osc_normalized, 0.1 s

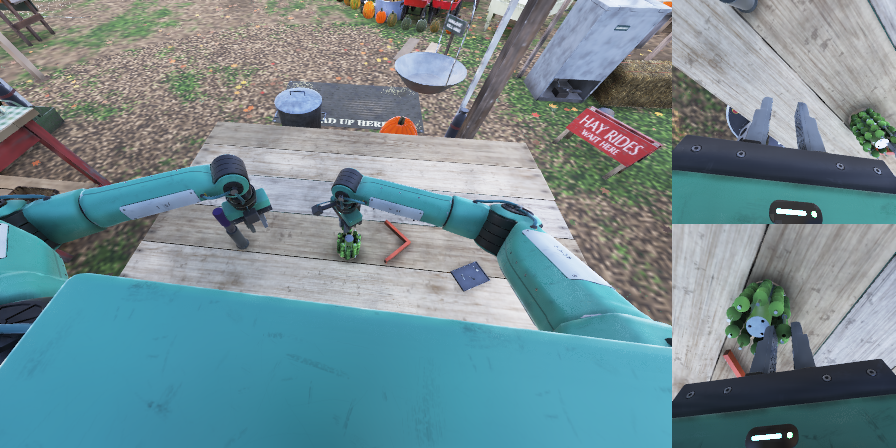R 522 29 134, 0 0 -100, 78 62 0, 17. L 441 282 221, 0 0 -100, 58 -82 0, 27. Base. Camera 124 10 792, 52 6 -85, 12 -99 0

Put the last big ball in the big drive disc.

[0.000, 0.002, -0.004, 0.000, 0.000, 0.000, 1.00, 0.000, 0.000, 0.000, 0.000, 0.000, 0.000, 0.52, 0.000, 0.000, 0.000]
